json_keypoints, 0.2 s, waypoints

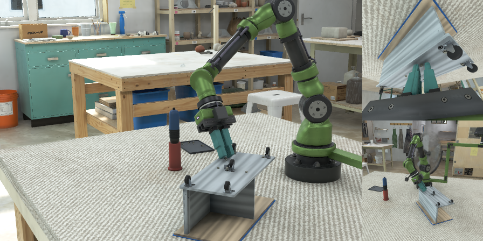R 363 61 144, 2 58 -81, -100 4 0, 12. Camera 1086 1149 540, -46 -85 -23, -88 48 -2
{"arm": {"points": [360.9, -8.3, 241.3, 379.4, 60.7, 143.6, 347.4, 62.1, 143.7]}}

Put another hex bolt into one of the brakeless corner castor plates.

{"arm": {"points": [354.0, -24.1, 230.4, 378.6, 58.2, 145.1, 346.8, 61.6, 145.2]}}
